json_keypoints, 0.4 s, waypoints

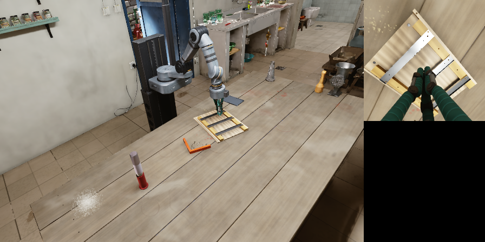R 519 57 826, 5 7 -100, 31 95 9, 5. Base. Camera 1296 -894 1657, -64 51 -58, 67 73 -10
{"arm": {"points": [512.9, 48.1, 945.4, 515.3, 45.1, 824.8, 523.0, 68.6, 826.9]}, "base": [0.0, 0.0, 0.000]}

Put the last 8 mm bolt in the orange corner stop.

{"arm": {"points": [538.6, -42.0, 946.2, 535.9, -43.4, 825.8, 551.1, -30.5, 827.0]}}
